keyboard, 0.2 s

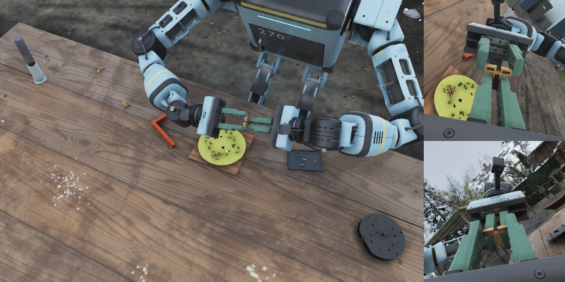R 59 822 651, 84 -34 -41, -23 47 -85, 30. L 88 838 651, -84 34 42, 24 -47 85, 8. Base. Camera 1068, -2 82 58, 100 3 0

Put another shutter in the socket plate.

R> z14 L> x8
